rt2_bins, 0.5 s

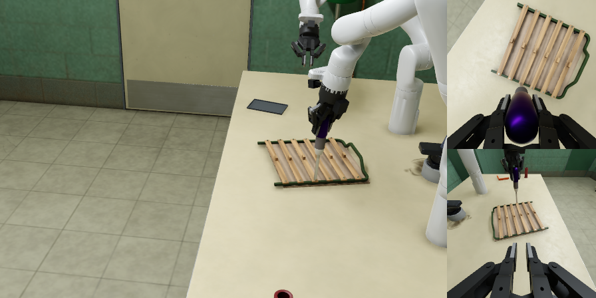R 437 -338 249, 0 83 -56, 100 0 0, 15. L 400 124 208, 12 -18 -98, -80 -60 1, 36. Camera 543 1535 884, 9 -87 -48, -99 -12 3

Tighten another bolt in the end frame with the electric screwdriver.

0 128 128 128 128 128 128 210 128 128 126 128 128 128 255
